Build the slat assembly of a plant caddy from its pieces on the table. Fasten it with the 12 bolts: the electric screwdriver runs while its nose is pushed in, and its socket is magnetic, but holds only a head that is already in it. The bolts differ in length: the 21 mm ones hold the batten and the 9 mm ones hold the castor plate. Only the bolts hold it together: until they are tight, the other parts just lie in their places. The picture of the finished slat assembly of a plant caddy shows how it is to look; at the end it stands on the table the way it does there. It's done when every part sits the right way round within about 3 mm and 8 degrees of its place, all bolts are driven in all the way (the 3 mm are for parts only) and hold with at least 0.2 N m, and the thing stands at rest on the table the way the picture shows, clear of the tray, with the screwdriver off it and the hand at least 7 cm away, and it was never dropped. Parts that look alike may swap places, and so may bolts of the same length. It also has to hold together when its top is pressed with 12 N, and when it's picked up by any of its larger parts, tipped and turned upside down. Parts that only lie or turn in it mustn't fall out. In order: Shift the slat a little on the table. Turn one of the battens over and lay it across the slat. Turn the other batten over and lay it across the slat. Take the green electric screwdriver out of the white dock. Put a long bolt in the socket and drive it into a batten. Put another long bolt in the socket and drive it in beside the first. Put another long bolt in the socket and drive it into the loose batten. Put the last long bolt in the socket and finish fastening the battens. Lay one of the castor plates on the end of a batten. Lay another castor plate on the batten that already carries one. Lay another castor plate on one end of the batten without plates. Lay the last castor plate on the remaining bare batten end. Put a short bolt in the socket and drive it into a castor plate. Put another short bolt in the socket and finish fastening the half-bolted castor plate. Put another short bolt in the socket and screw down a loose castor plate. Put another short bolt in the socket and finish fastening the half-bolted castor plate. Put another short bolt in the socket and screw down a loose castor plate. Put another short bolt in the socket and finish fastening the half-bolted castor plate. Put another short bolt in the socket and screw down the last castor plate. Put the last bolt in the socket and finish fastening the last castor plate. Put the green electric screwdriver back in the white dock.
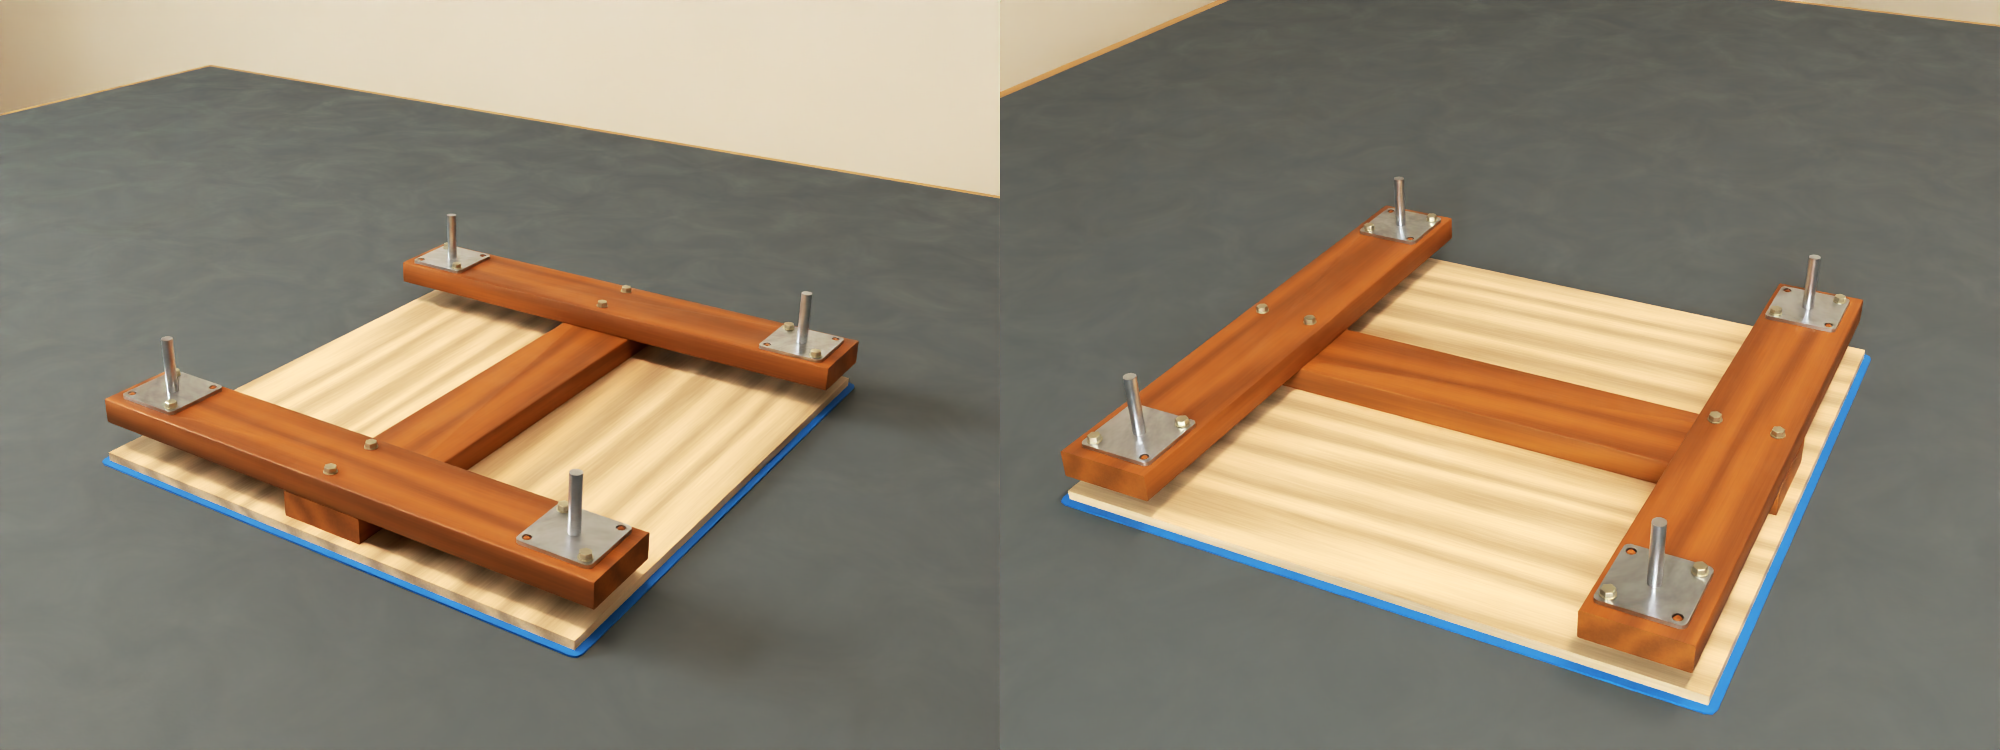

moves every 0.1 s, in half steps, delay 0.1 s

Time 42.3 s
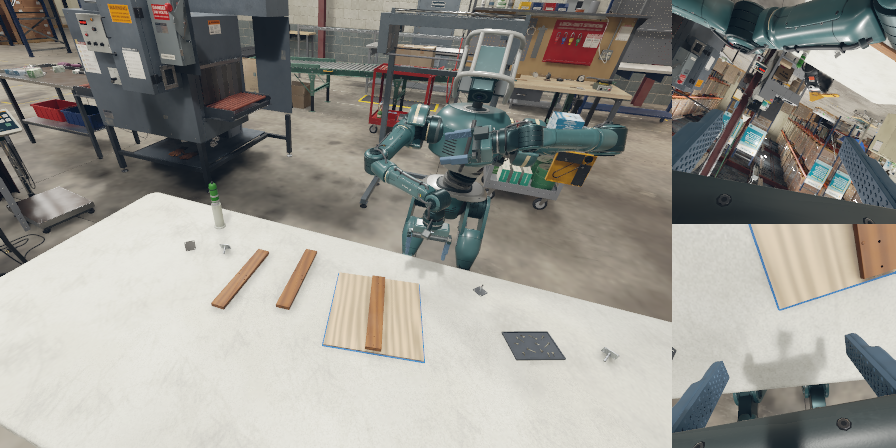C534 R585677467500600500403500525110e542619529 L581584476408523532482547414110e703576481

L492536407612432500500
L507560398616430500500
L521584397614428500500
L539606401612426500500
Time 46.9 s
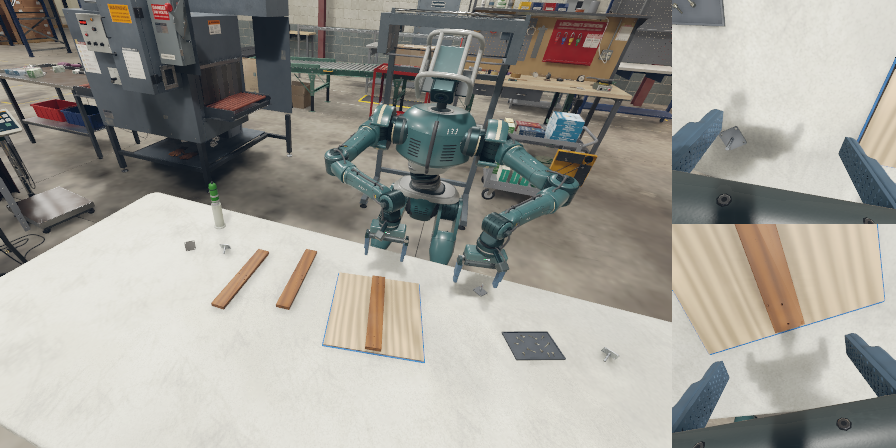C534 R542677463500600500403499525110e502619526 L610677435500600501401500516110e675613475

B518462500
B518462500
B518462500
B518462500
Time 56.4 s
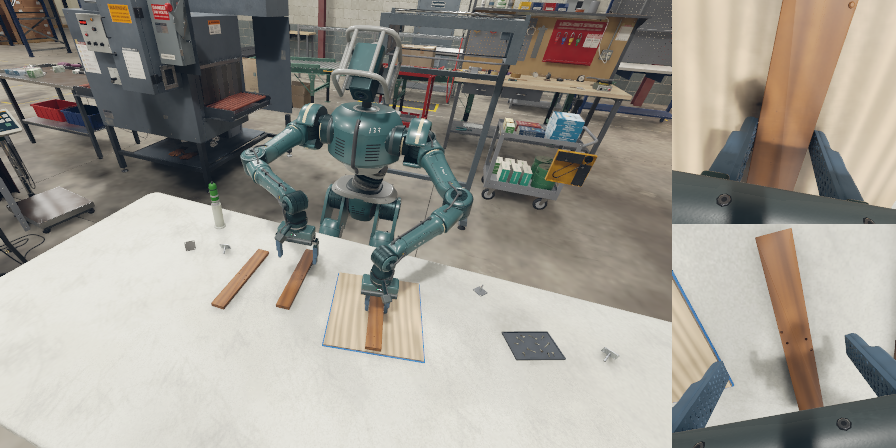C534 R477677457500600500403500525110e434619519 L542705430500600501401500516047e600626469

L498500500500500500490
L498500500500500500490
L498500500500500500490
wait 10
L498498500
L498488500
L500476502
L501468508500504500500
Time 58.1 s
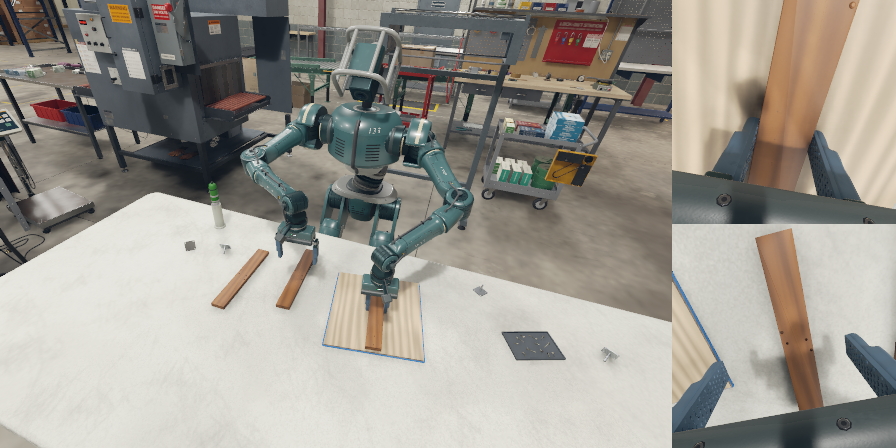C534 R477677457500600500403499525110e434619519 L542703430500600501401500516047e601625469

L505468514500508500500
L512480529500518500500
L515492541500524500500
L513506537500520500500
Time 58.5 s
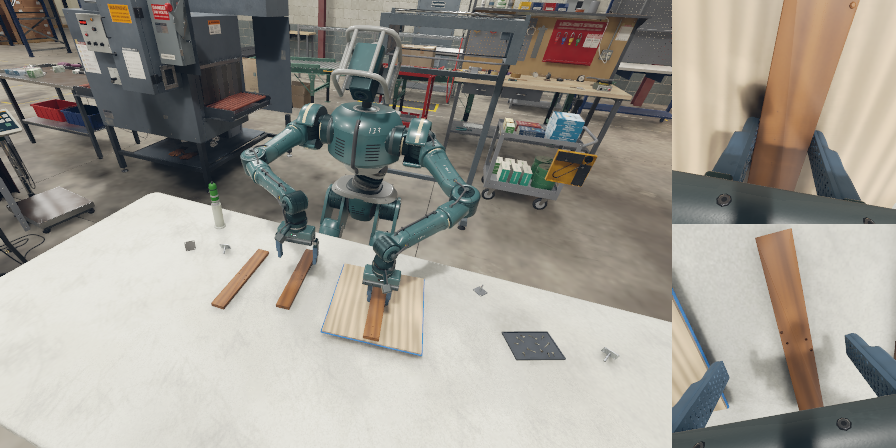C534 R477677457500600500403500525110e434619519 L544699436500600500404500528047e607623470

L508514525500514500500
L505518510
L502518502502502500500
L500514500
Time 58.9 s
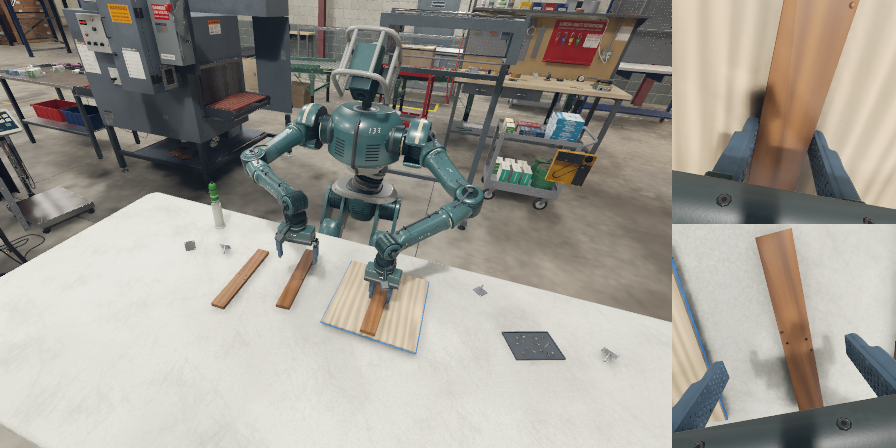C534 R477677457500600500403499525110e434619519 L545703439500600501406500535047e609624471

L500508502500500500500
L500506502
L500506500
hold
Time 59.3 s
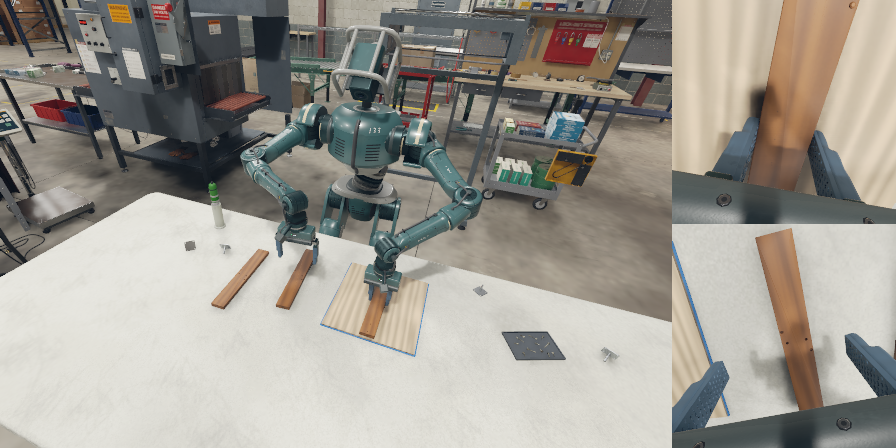C534 R477677457500600500403500525110e434619519 L545705439501600501406500535047e608625471

hold
hold
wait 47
R500502500500500500460 L500506500500500500517
R498516502500500500460
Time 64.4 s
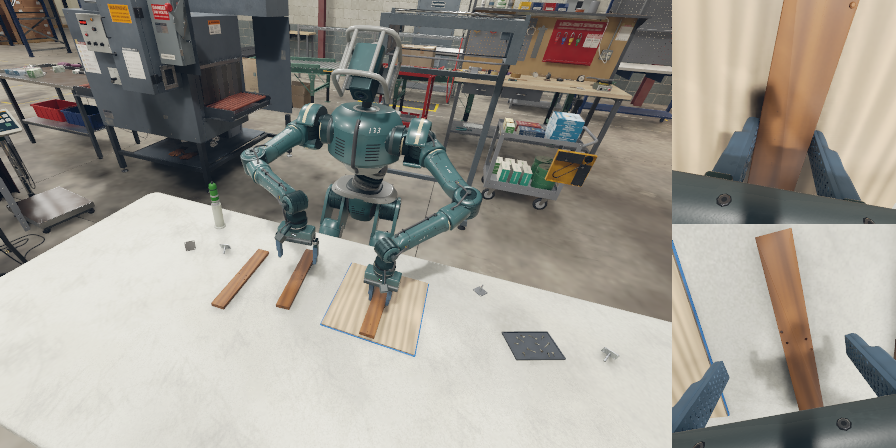C534 R477677457500600500403500525105e434619519 L545705439501600501406500535051e608625471

R496536504500500500460
R494554505
R491566507 L500496500
R491570507 L500480500
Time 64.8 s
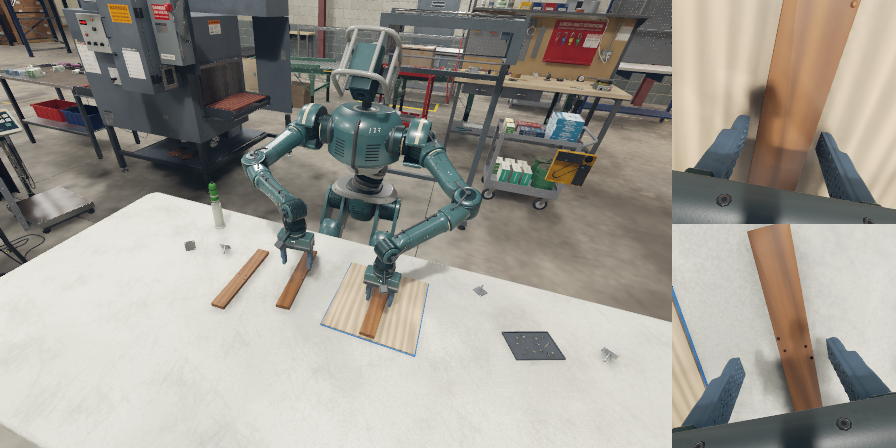C534 R475690459500600500403500525065e434625521 L545705439501600501406500535064e608625471

R491568507 L498460502500500504500
R494560503 L485450509506500519500e528478504
R498550502 L472448518515500537500
R500538502 L464448521520500552500
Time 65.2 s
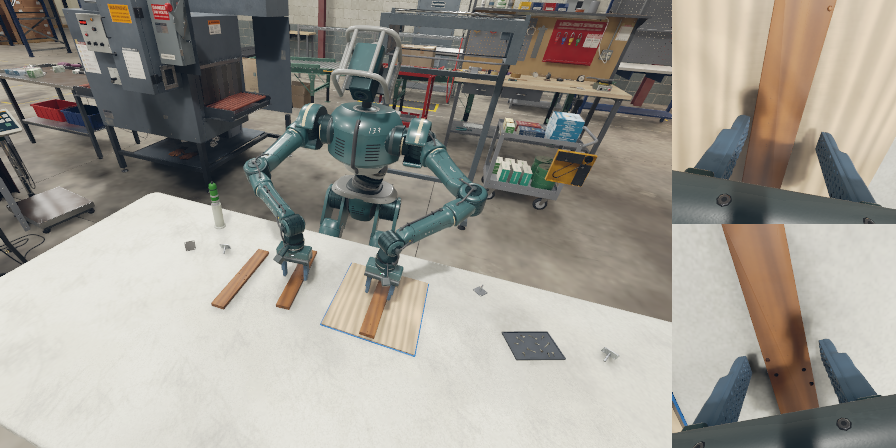C534 R474703459500600500403500525065e435631522 L541693442481598508408479534064e614622473

R502528502 L460448525521500558500
R500514500 L460446525521500558500
L460446525523500558500
L458446524523500560500
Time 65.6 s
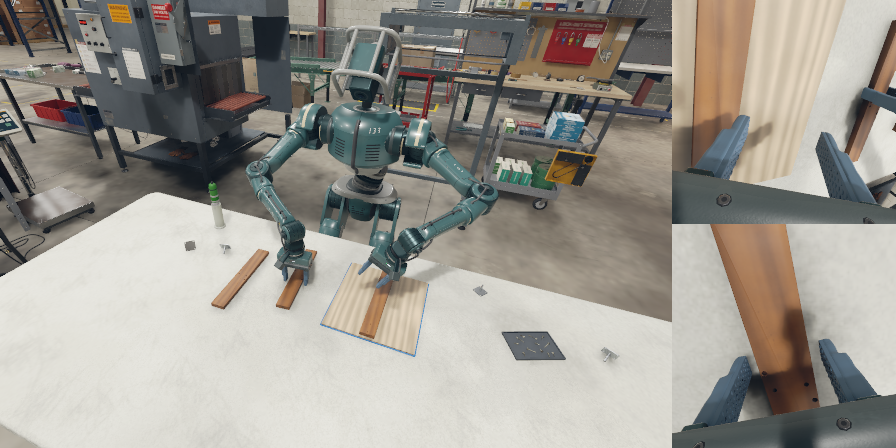C534 R474705460500600500403499525065e436633522 L533683447445581521424441528064e623626478

L460446525521500560500
L462444523521500558500e512532521
L462442521521500558500
R500502500 L462440521521500560500
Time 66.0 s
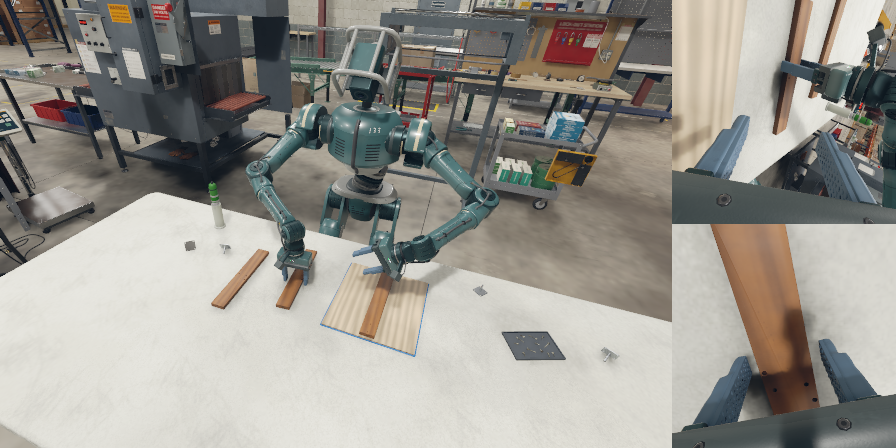C534 R474705460500600500403500525065e436633522 L524670452416544531458410515064e626633483

R500502500500500502500 L466442521523500558500
L472446518520500552500e480566524
Re498492498 L477456514516500544500e476568528
L487474509510500525500
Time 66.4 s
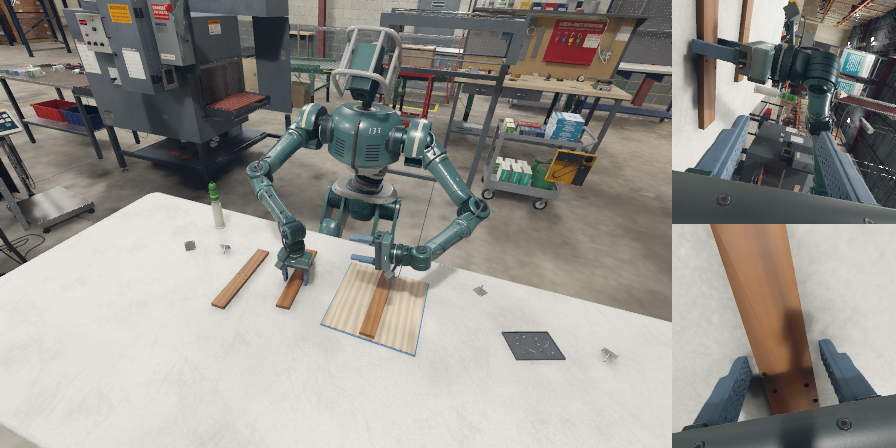C534 R474705460499600500403499525065e436632522 L518658455406504534496400501064e623647489

L496492504503500508500
hold
hold
L500500500
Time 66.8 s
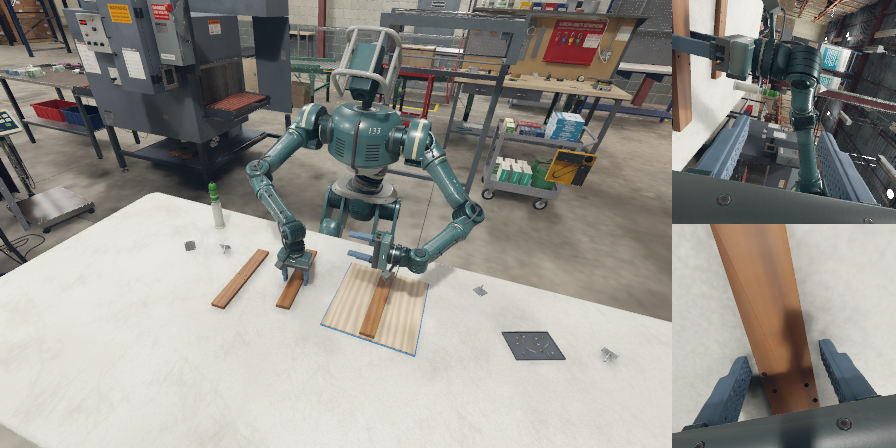C534 R474705460499600500403499525065e436632522 L517657456406500535500400500064e622648489

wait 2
R500500500500500500460
R500500500500500500460
R500500500500500500460
R500500500500500500460
R500500500500500500490
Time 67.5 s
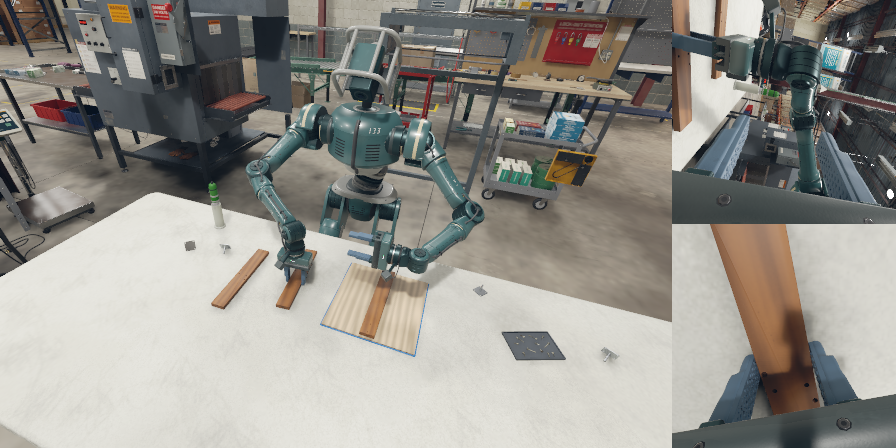C534 R474705460499600500403499525047e436632522 L517657456406500535500400500064e622648489

R500500500500500500490
R500500500500500500490
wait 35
R500492500
R500474498
R502456498498500496500
R508444499495502486500
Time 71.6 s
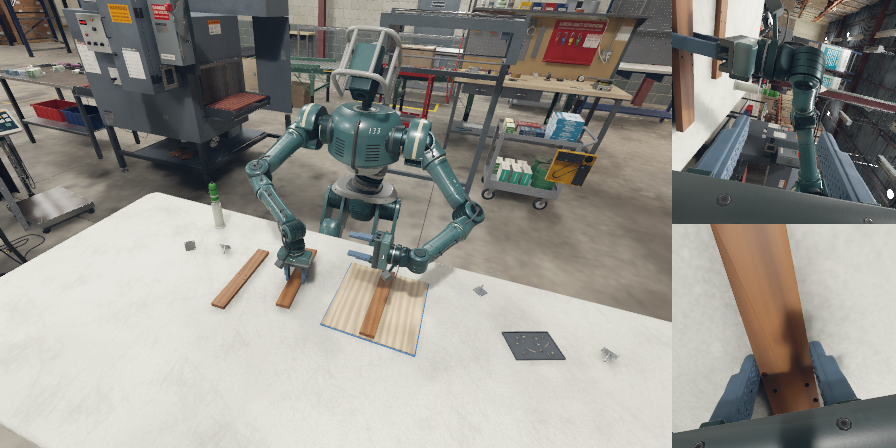C534 R474701459499600500403499525046e434630522 L517657456406500535500400500064e622648489

R516442497492502473500
R522448496487502459500
R528456496482504450500
R528456496481504446500
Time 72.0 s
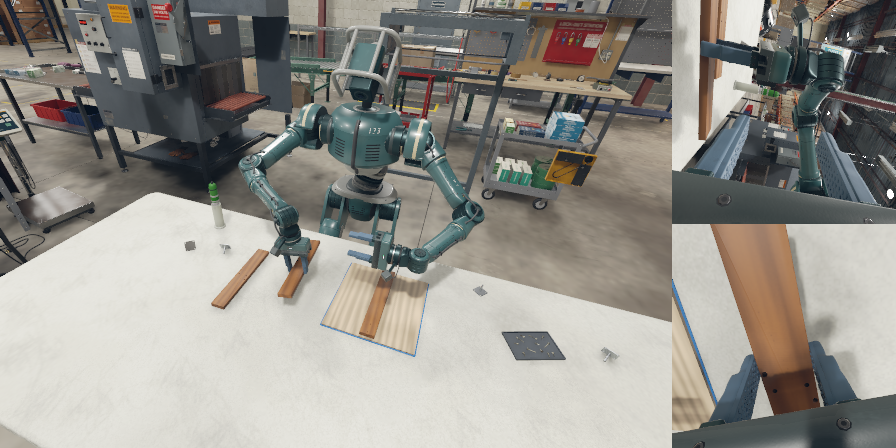C534 R478690459523597491406525525046e426631530 L517657456406500535500400500064e622648489

R526454496481502444500e468524549
R526454496483502444500
R526452496483502444500
R526452496483502444500
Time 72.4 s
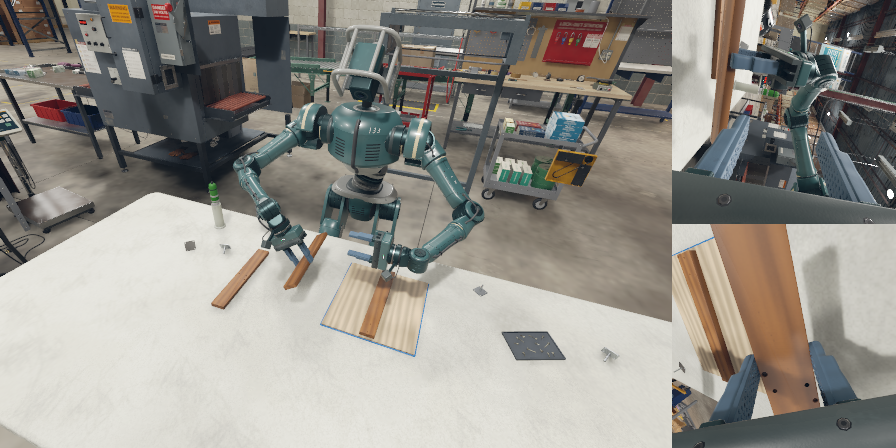C534 R484679458560577478426564521046e420637540 L517657456406500534500400500064e622648489

R524450496483504444500
R524450496484502446500
R522448498484502446500
R522448498483502444500
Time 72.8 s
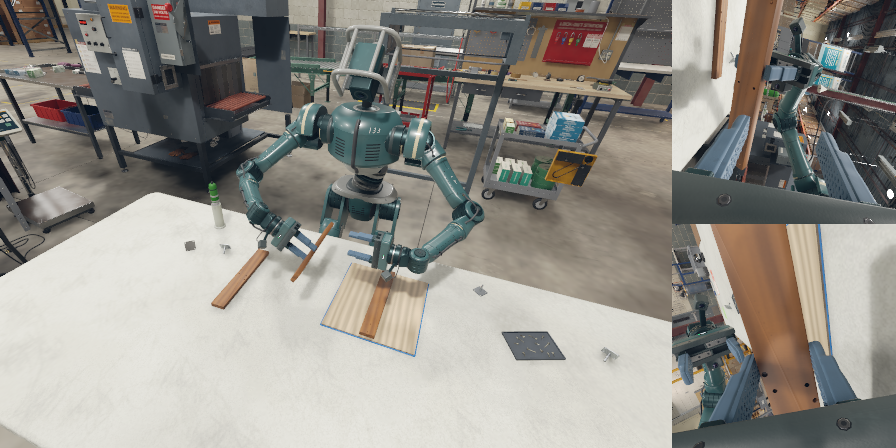C534 R489668457585542469460591512046e423648547 L517657456406500535500400500064e622648489

R520450498484500448500
R516456499488500457500e529540509
R512468501491500467500
R506486501495500484500
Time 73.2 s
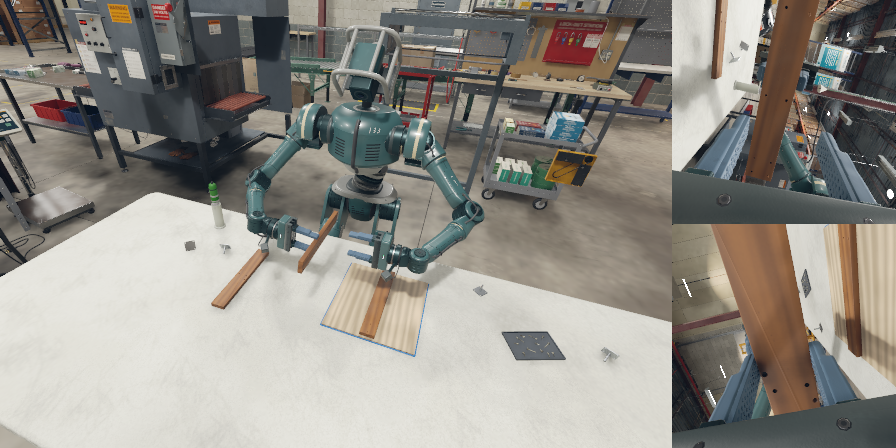C534 R493658457594506465495600502046e429657550 L517657456406500535500400500064e622648489

R502496500
hold
hold
hold
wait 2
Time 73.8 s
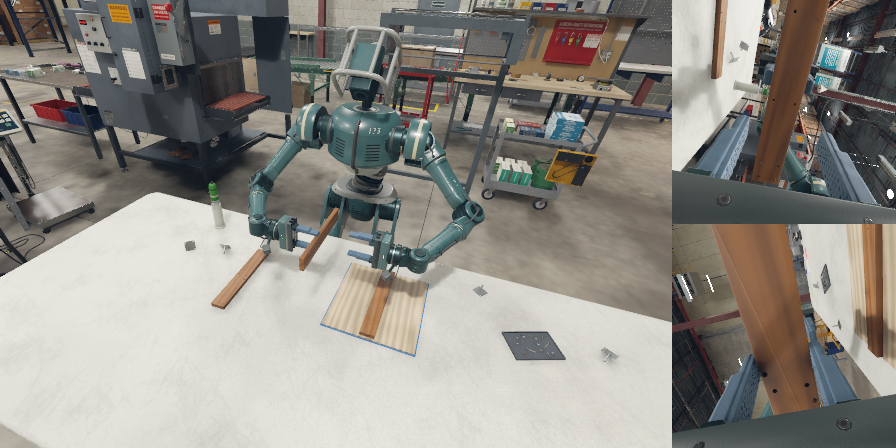C534 R493656457594501465499600500046e430658550 L517657456406500535500400500064e622648489

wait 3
L494500503
L475500510e480518502
L453500514
L436500521
L430500524
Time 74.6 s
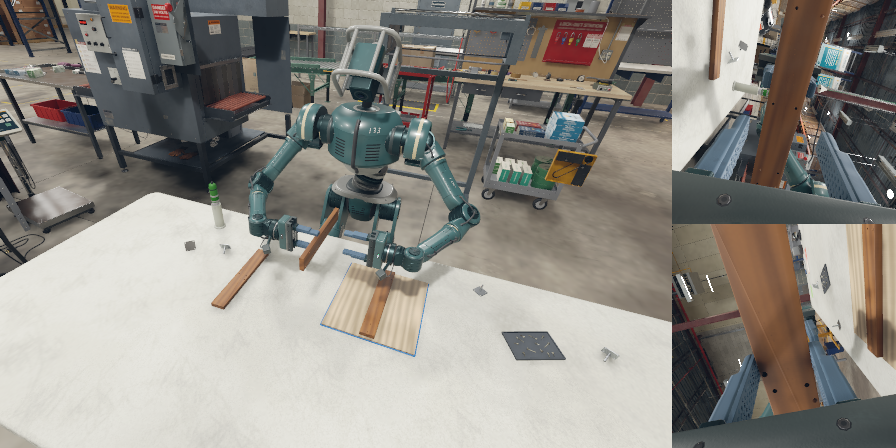C534 R493656457594501465499600500046e430658550 L510657458406500535500400500064e616652489

L434500522
L444500519
L458500517
L473500512
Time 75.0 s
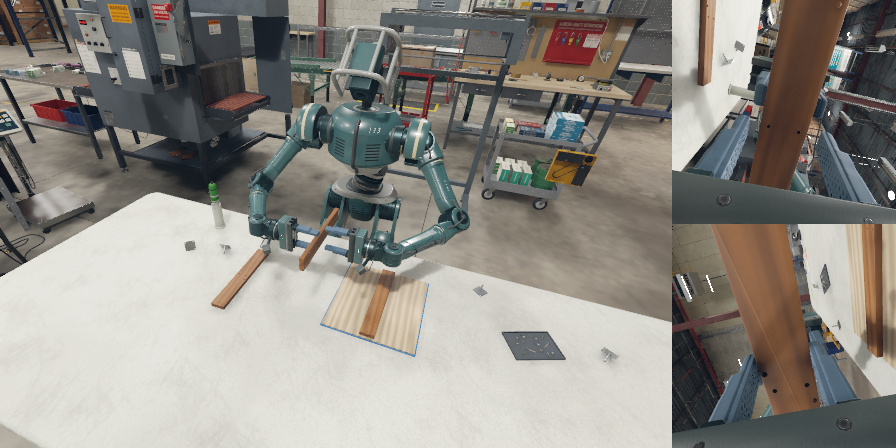C534 R493657457594501465499600500046e430658550 L496657463406500535500400500064e608655487

L488500505
hold
hold
L500500500500500500460
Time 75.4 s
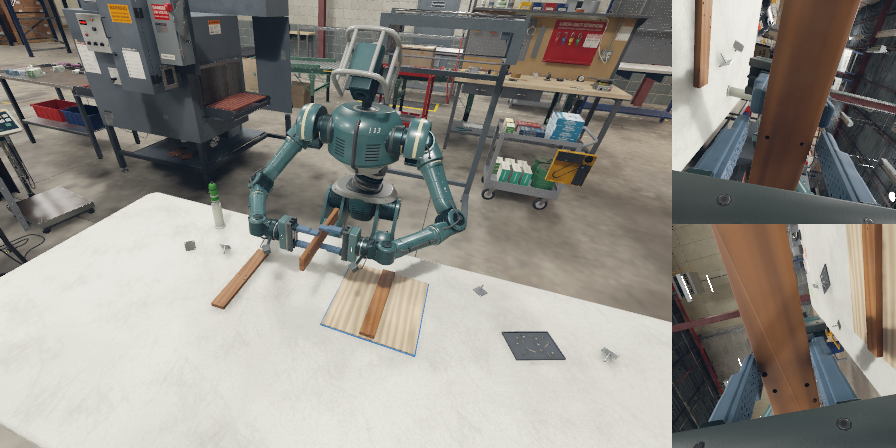C534 R493656457594501465499600500046e430658550 L494657464406500535500400500064e607655487

L500500500500500500460
L500500500500500500460
L500500500500500500460
L500500500500500500490
